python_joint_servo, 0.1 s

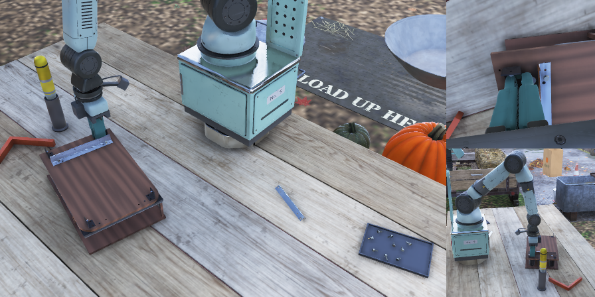R joints 29 43 6 126 -20 12 5, 343 -182 89, 0 0 -100, 18 98 0, 6. Camera 835 708 871, -56 -51 -66, -67 75 -1
arm.servo_j([0.505, 0.750, 0.102, 2.199, -0.341, 0.203, 0.087])
arm.gripper.move(0.006)

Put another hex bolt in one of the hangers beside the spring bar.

arm.servo_j([0.504, 0.753, 0.101, 2.198, -0.342, 0.201, 0.088])
arm.gripper.move(0.021)
